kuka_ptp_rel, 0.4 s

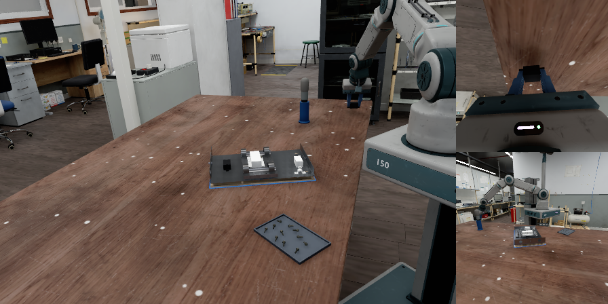R joints 127 63 5 69 -19 24 -157, -366 -599 41, -29 -31 -91, 74 -67 0, 33. Torso joints 523. Base. Camera 864 394 497, -45 -80 -40, -85 52 -7

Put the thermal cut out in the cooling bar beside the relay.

PTP_REL {A1 -6.77, A2 -6.27, A3 -6.15, A4 9.65, A5 1.05, A6 -2.29, A7 10.34}
GRIP(27.6)
